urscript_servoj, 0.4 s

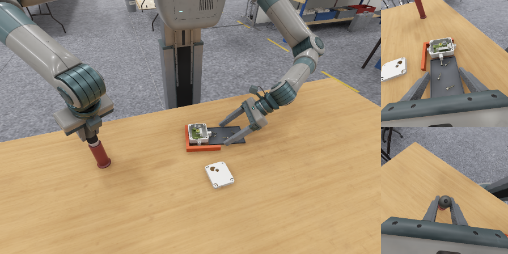R joints 93 57 -116 96 -86 97 8, 484 -476 152, -44 -25 -86, -49 87 0, 33. L joints 44 33 -70 96 89 -58 121, 499 2 17, -18 -69 -71, -97 25 0, 96. Torso joints 753. Base. Camera 994 -314 589, -69 23 -69, 32 95 0
servoj([1.6303, 0.9876, -2.0226, 1.6705, -1.4972, 1.6908, 0.1477]) # right
rq_move(190) # right
servoj([0.7706, 0.5743, -1.2264, 1.6750, 1.5594, -1.0110, 2.1097]) # left
rq_move(64) # left
set_torso([0.753])
set_base([0.000, 0.000, 0.0000])

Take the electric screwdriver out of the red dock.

servoj([1.6316, 0.9902, -2.0213, 1.6725, -1.5001, 1.6874, 0.1470]) # right
rq_move(210) # right
servoj([0.7635, 0.5594, -1.2263, 1.6745, 1.5603, -0.9979, 2.1131]) # left
rq_move(84) # left
set_base([0.000, 0.000, -0.0006])
